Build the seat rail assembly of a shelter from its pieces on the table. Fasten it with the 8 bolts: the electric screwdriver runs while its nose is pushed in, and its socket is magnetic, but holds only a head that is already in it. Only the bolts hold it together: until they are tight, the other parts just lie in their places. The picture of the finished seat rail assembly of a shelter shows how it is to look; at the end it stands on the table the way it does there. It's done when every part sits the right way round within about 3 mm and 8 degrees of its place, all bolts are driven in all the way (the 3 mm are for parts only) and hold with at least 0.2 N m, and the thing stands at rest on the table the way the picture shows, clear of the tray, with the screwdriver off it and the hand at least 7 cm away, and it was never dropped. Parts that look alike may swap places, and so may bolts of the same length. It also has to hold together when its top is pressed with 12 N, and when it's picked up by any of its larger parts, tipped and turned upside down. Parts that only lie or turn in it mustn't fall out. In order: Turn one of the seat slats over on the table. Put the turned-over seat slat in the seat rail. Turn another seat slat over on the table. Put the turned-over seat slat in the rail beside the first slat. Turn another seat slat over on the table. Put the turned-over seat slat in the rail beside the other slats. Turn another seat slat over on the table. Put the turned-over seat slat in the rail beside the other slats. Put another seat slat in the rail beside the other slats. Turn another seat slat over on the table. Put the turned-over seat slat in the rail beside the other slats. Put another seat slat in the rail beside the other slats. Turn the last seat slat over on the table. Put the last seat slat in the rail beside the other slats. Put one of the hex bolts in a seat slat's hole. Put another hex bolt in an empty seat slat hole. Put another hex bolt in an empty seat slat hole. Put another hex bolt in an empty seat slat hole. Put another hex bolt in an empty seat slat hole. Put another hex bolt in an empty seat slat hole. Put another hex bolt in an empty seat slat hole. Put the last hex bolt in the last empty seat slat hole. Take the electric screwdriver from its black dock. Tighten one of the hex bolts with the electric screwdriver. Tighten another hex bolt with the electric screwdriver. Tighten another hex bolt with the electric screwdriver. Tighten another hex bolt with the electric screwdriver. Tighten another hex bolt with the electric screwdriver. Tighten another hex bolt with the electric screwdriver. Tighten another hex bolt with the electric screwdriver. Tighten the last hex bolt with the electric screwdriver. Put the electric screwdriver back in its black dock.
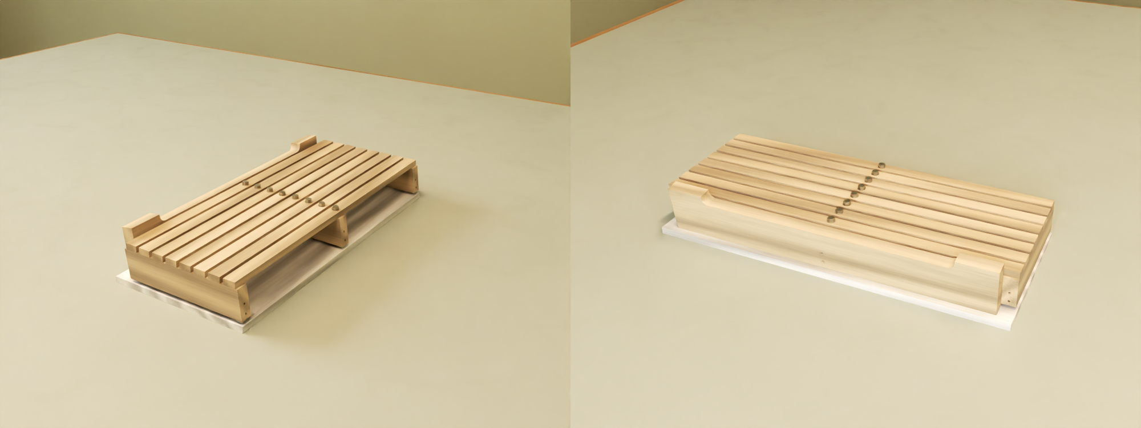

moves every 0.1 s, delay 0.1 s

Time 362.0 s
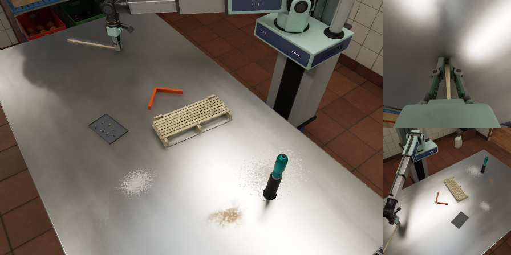C549 R407742606502600500473500404011e431683604

R498446499497490487500
R498444498497481485500
R500448497498472485500
R501457496500465487500
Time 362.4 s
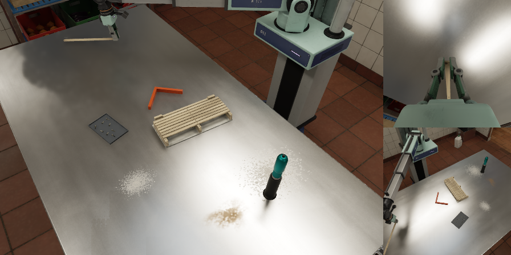C549 R407727606516599499487501401011e424672604

R501465496501462488500
R501472496502461490500
R501475496503461491500
R501477495504461492500
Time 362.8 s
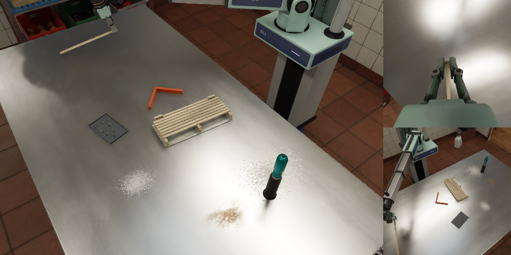C549 R407714604528595512537501407011e416660596

R501478495505461492500
R501480494505461493500
R502480492506461494500
R503479493507461495500
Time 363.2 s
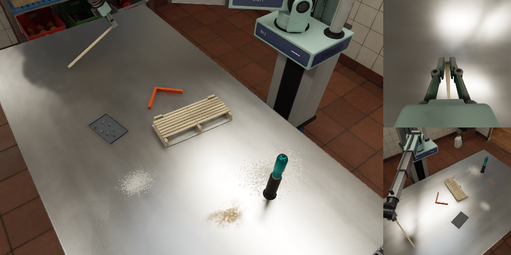C549 R408708602527592528570501429011e417656588

R503478493508461495500
R503478493508461496500
R504478492509461497500
R505478490510461498500
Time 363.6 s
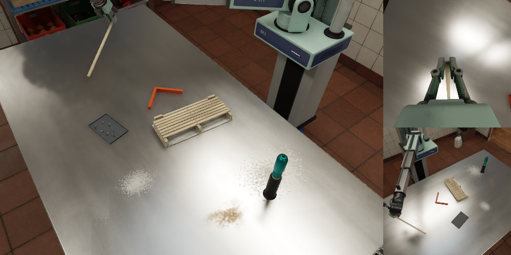C549 R409700600515588546595501468011e424652576

R506477489512462499500
R507471485515465500500
R508463480519470501500
R511456471524479503500
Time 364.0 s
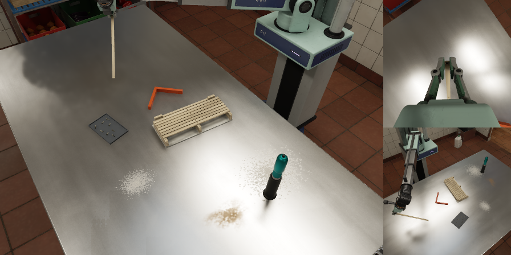C549 R411689595490577563599501515011e441648562

R513453464527489505500
R516453458530496507500
R519454454532499508500
R521462450535500509500
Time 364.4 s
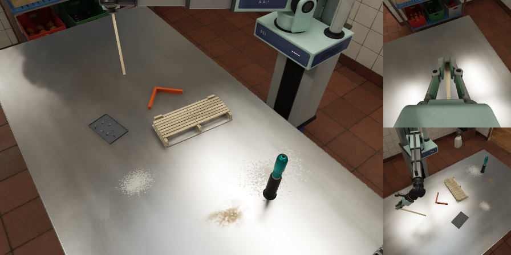C549 R416676583479556580597500525011e450646547

R523472446537500510500
R523487445537501510500
R522499447535501509500
R519508454530501508500
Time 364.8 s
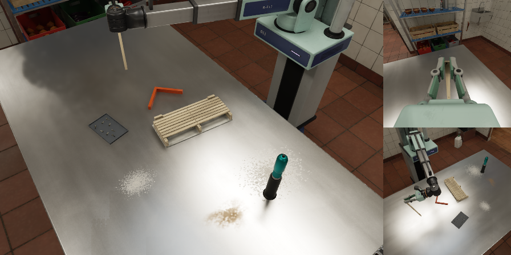C549 R423667566475516595597500526011e459656523

R516512462525500507500
R513513469522500506500
R511514473519500505500
R509514474513500503500
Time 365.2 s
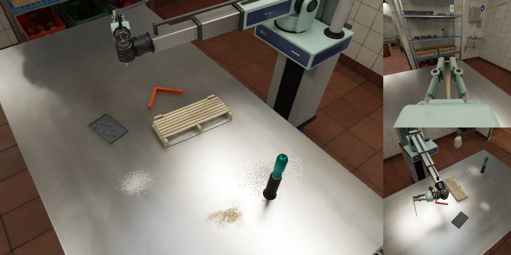C549 R429670553475485596597500526011e465675510

R508513474505500502500
R508512473498500500500
R507511472493500498500
R508510472490501497500
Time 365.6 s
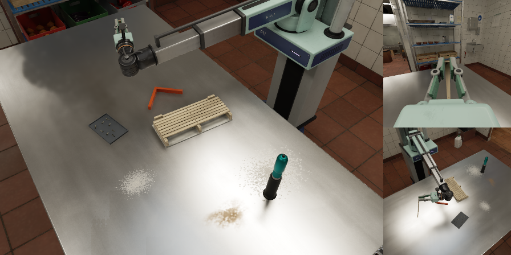C549 R432675542475480595597500526012e468683500

R507511471488501497500
R508512468485501496500
R510514464482500495500
R511518458476500494500
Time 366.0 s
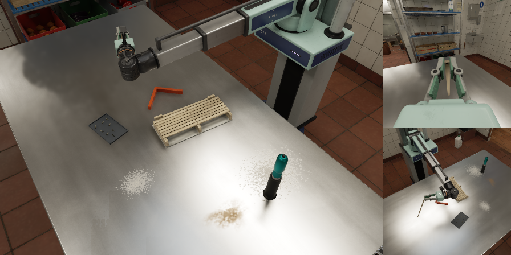C549 R435679532475497597597500525012e470678490

R513522452469500492500
R512526449464500491500
R511529450462500490500
R510532455461500490500
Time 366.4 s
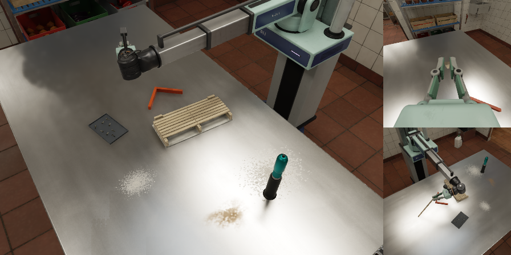C549 R439686517476530592597500525012e472670481

R509536460461500490500
R509540464460500490500
R508543467460500490500
R507547470460500490500
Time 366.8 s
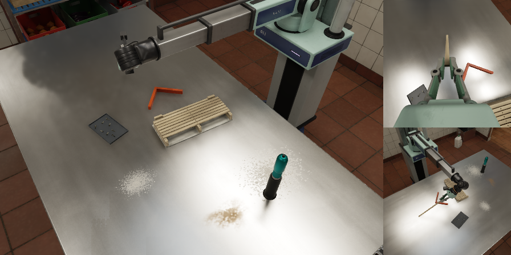C549 R442698504482570569597500525012e472660478

R505551472460500490500
R505556475462500491500
R506560478464501491500
R507561482470501493500
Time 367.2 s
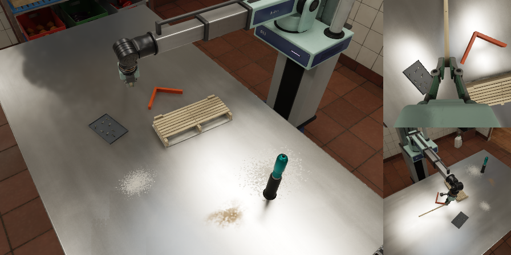C549 R444718493493596527597500525012e469664491

R507560486475500494500
R505553490482500496500
R502545493488500497500
R500534496493500499500
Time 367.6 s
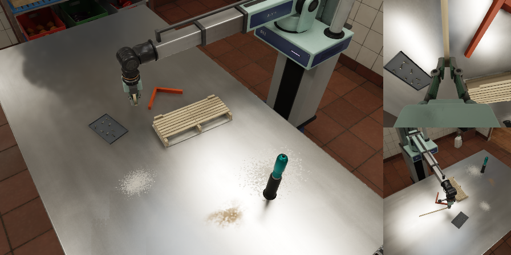C549 R446737489498600504597501525011e468678499

R499526498496500499500
R499516499
R499508500
hold
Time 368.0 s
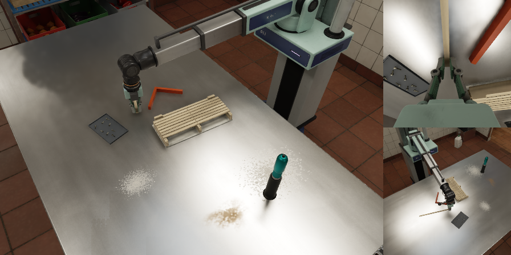C549 R446743488499600501597500525012e467684500

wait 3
R500500500499500500513
hold
R500500500500500500500
hold
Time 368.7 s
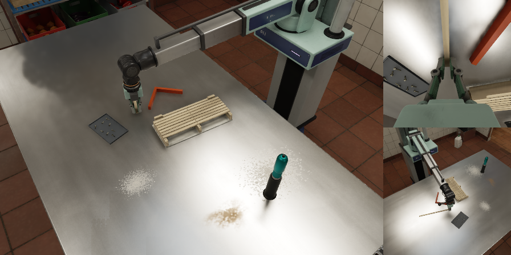C549 R446744488499600500597501525019e467684501

hold
R500496503
R499490507
R496488519
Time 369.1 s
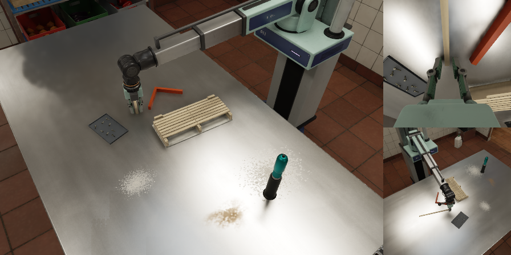C549 R446743489499600500597501525025e467683501

R493491533
R490496545500500500505
R489499552
R489501550
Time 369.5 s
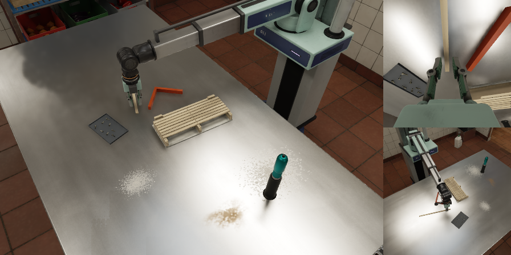C549 R443740500499600500597501525025e465681513

R490502544
R491503535500500500497
R492502526
R494502516
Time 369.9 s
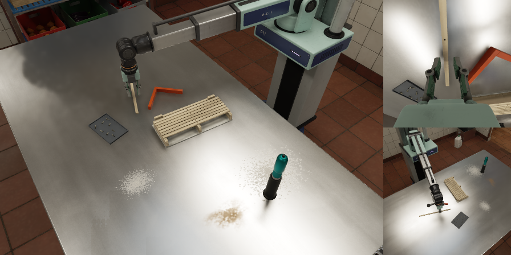C549 R440741513499600500597501525030e463681523

R497501508
hold
R500500501
hold
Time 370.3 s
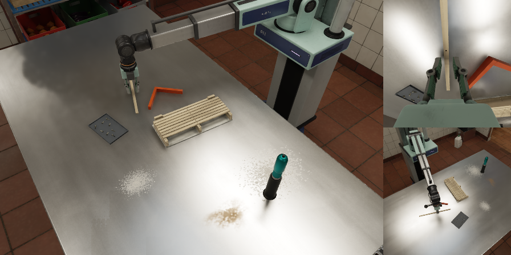C549 R439741517499600500597501525026e462682526

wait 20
R500500500500500500503
R500502500500500500503
R500505499500500500497
R500507499
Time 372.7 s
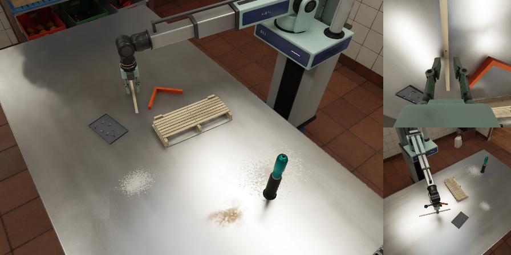C549 R439742517499600500597501525022e462682526

R500507499
R500506499
R500505499
R499504499
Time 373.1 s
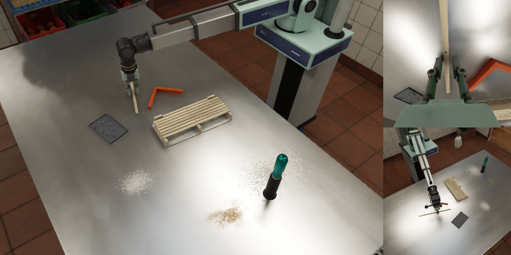C549 R439744517499600500597500525023e462684526

R499503500
hold
R499501500500500500485
hold
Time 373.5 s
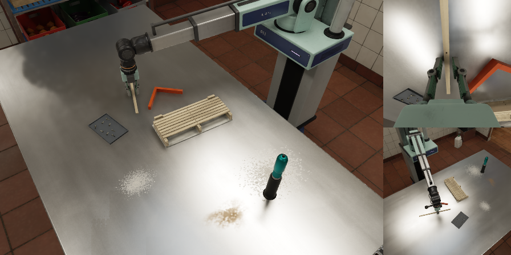C549 R438745517499600500597500525023e461685526

hold
hold
hold
R500500500500500500496
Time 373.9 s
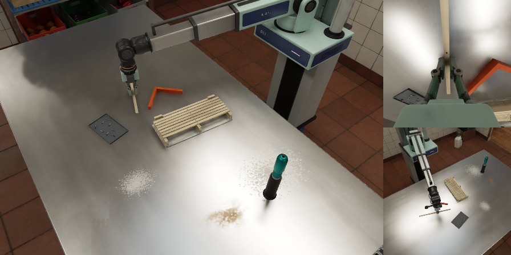C549 R438745517499600500597500525011e461685526

R500500500500500500504
hold
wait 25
R500499500
R500492500
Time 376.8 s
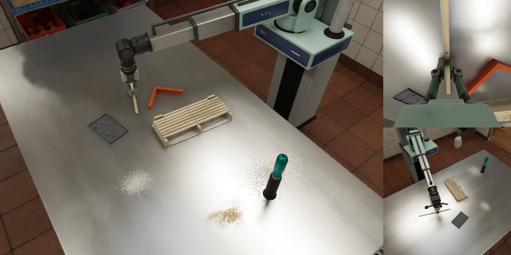C549 R438745517499600500597500525011e461685526

R501482499
R506468495
R513458490500499500500
R522460485501493499500
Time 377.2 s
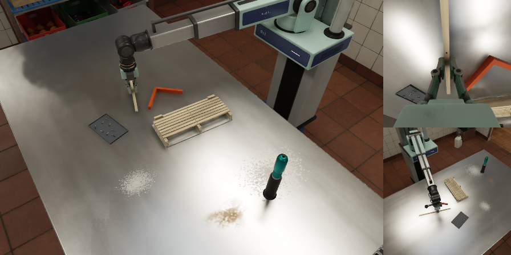C549 R439740516499600500597501525011e462680525

R529467482501485497500
R536479479502475495500
R541485476502468494500
R548491471503465494500
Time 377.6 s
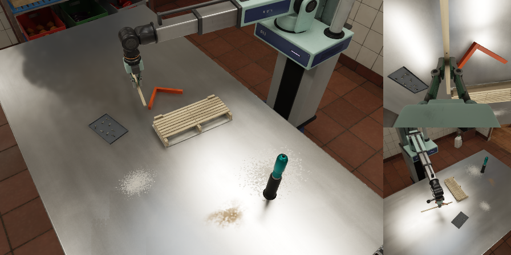C549 R449727510503600502590497543011e471669518

R553493465504464494500
R556496461505464494500
R557497460506463494500
R557496461506463495500
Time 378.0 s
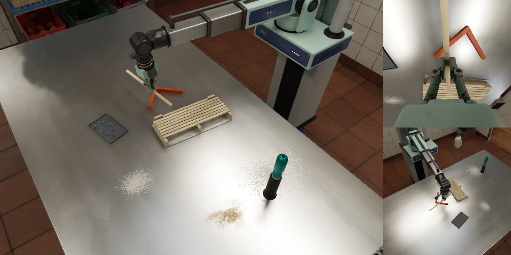C549 R467725498507599509564488576011e486668503

R556494462506463496500
R557493463507464497500
R557493463507464497500
R557494462507464498500
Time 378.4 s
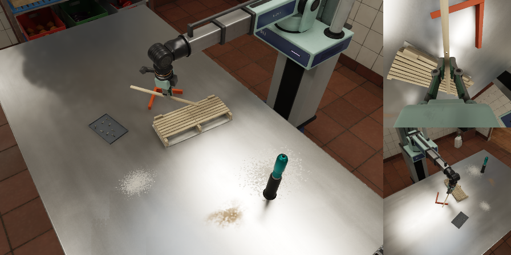C549 R484723487505598519531480593011e500667491

R556495460507463499500
R556496461507463500500
R554498463507464500500
R545502469507467501500
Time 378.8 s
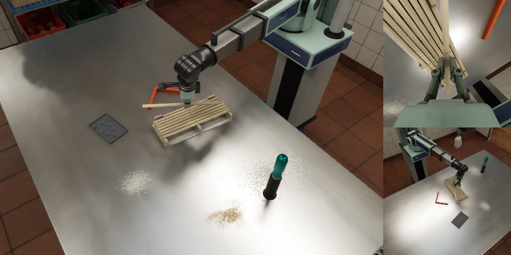C549 R506721472494596529483470594011e528667473

R534507475506471501500
R524516481504481501500
R518524485
R512526490500497500500
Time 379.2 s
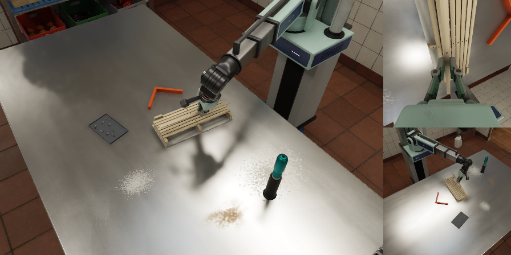C549 R517723464484593532458464583011e539669467

R507522494
R503514498
hold
R500502500
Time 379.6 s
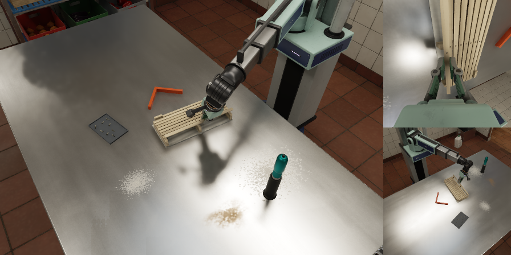C549 R520731462483593532455464582011e543676464

hold
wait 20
R500502500
R499505501
R499507501500499501500
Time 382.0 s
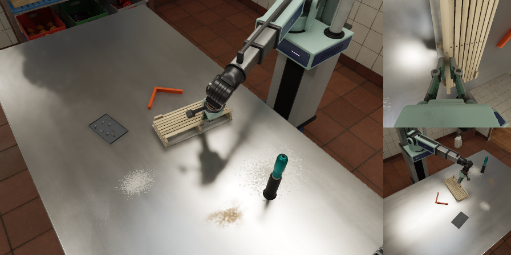C549 R520731462483593532455464582011e542676465

R499508501
R500508500
R500507500
R499505499499500500500
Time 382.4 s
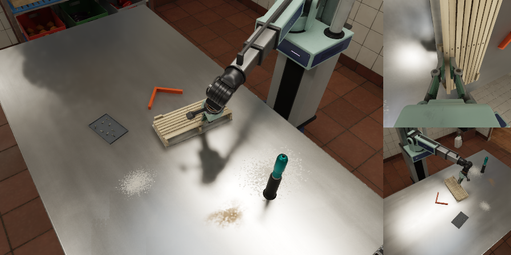C549 R520734462482593532455464582011e543679465

R499504499
hold
hold
hold
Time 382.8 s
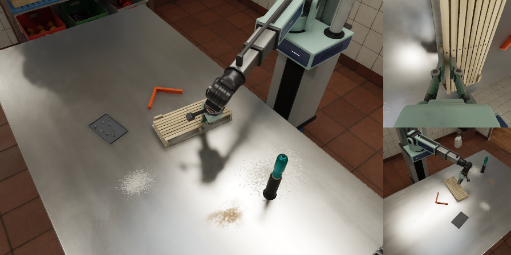C549 R519735462483593531455464582011e542680465

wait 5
R500501500500500500515
R500501500500500500506
hold
hold
hold
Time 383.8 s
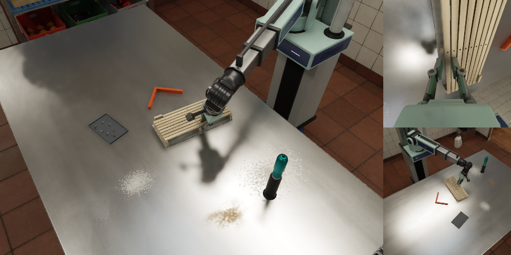C549 R519735462483593531455464582016e542680465

hold
R499499500
R499498500
R499495500500499500505
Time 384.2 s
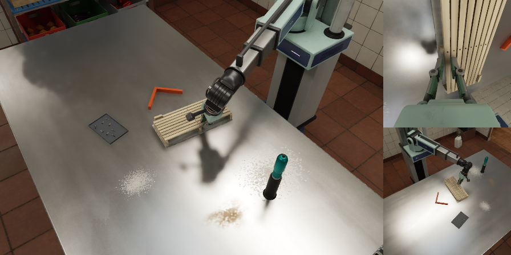C549 R519735462483593531455464582017e542680465

R500492500
R500492501
hold
hold
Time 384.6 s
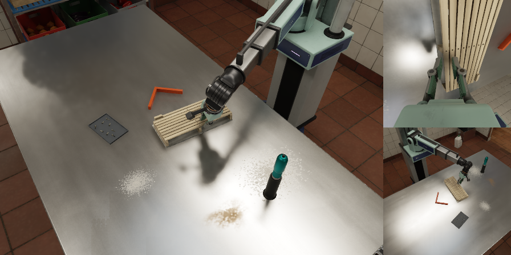C549 R519733462482593531454464582022e542678465

hold
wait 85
R500498500
R500490499
R497481499
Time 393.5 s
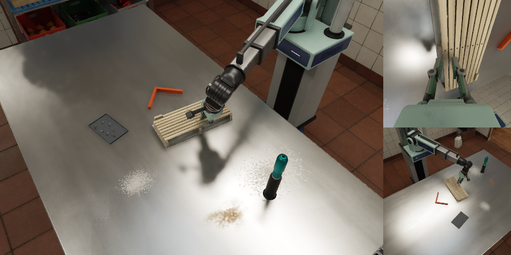C549 R519732462482593531454464581022e542677465

R489469500
R479464501500503500503
R468470503498514499500
R459481503496525499500
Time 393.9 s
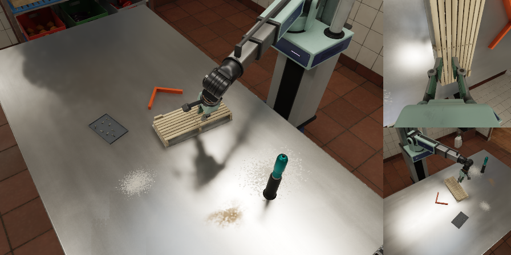C549 R514721462484594531458465584025e536668465

R448493504494532498495
R440499505494534499500
R435502505494534499500
R434503504494534500500
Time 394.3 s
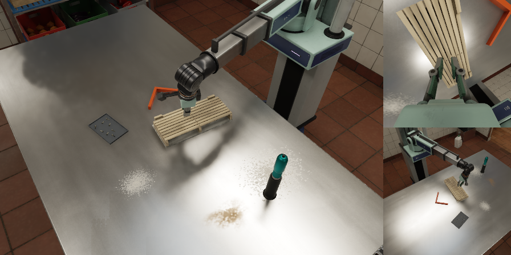C549 R495720464497596528493472596020e512665466

R435506502494534501500
R436509502494533501500
R436510503494533502500
R435508504495533502496
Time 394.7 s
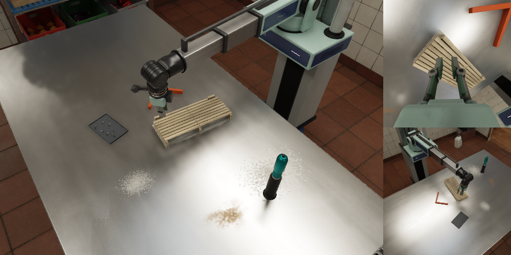C549 R473722464506598520531479593020e487666469

R434506505495533503500
R433506505495533504500
R433505505495533504500
R434505505495533505500
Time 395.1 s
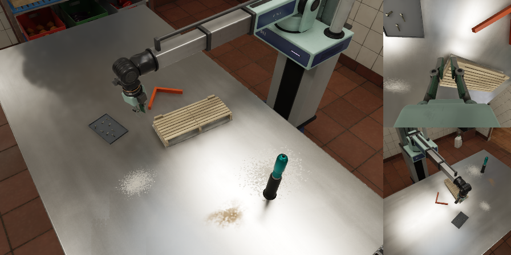C549 R450725466509599511565486575016e465668474

R435504504496533505500
R435505504497533505500
R435505503497533505503
R436506502497533506497
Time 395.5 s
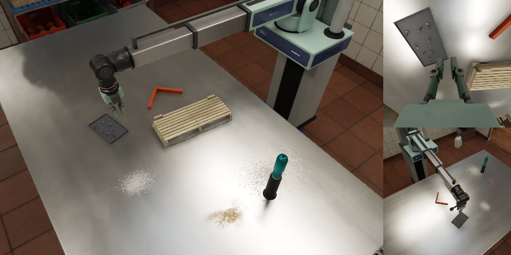C549 R430726467507600504587492549016e450669477

R441506502498534507500
R449508503499532506500
R460514503500522504500
R471520503500512503500
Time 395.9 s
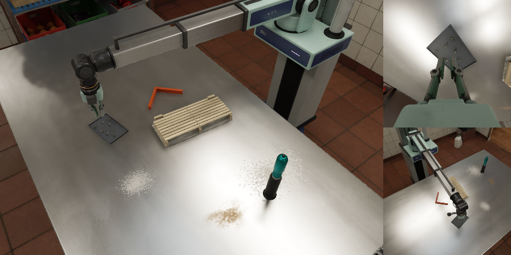C549 R409729468500600501600500510013e430671480

R483521501
R492518500
hold
hold
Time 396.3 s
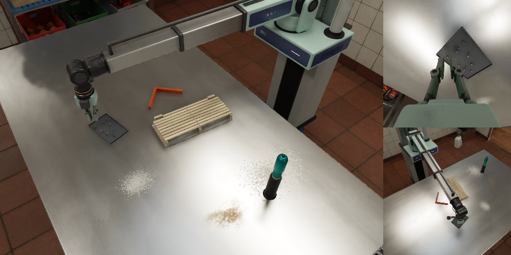C549 R405735468499600501600501506013e427677480

R500501500
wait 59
R500502500
R500507501499499499500
R500511501
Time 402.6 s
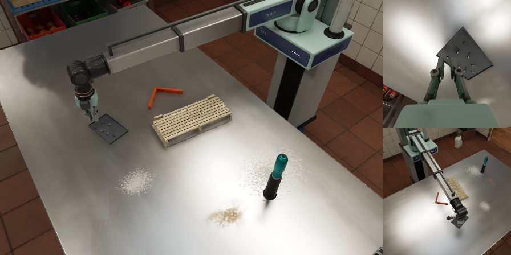C549 R405736468499600501600501506013e427678480

R500514501
R501514500
R501513500
R501512500
